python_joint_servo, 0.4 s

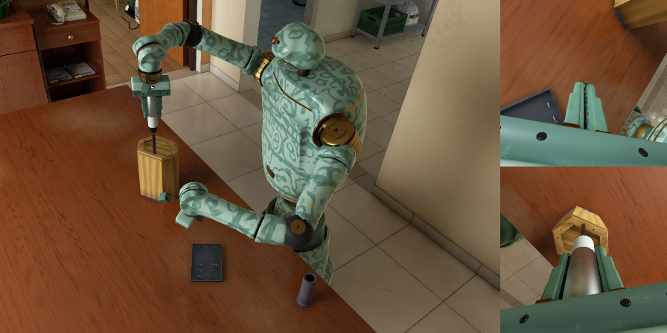R joints 124 22 -97 76 -110 121 -68, 546 -119 361, 0 0 -100, 98 -17 0, 31. L joints 67 38 -62 92 -117 95 -32, 502 120 114, -12 -51 -85, -72 -55 43, 2. Torso joints 281. Base. Camera 835 1080 1133, -38 -69 -62, -90 42 9
right.servo_j([2.166, 0.387, -1.694, 1.321, -1.920, 2.106, -1.183])
right.gripper.move(0.031)
left.servo_j([1.168, 0.666, -1.075, 1.605, -2.047, 1.663, -0.561])
left.gripper.move(0.002)
torso.move(0.281)
base.move(0.000, 0.000, 0.000)

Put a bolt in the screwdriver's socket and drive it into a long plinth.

right.servo_j([2.159, 0.387, -1.696, 1.323, -1.920, 2.102, -1.182])
right.gripper.move(0.000)
left.servo_j([1.130, 0.563, -0.937, 1.423, -1.742, 1.608, -1.067])
left.gripper.move(0.005)
